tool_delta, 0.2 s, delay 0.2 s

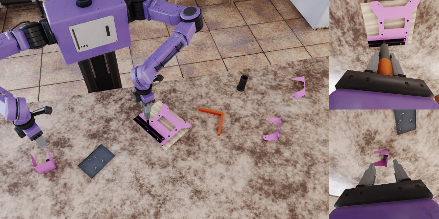R -505 950 520, 0 100 -1, 70 0 -71, 50. L -86 987 703, 1 100 -1, 50 -1 -86, 30. Base. Camera 1932, 0 82 57, 100 0 0

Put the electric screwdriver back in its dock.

R500501500500500500500 L500501497501499493490 B500500500
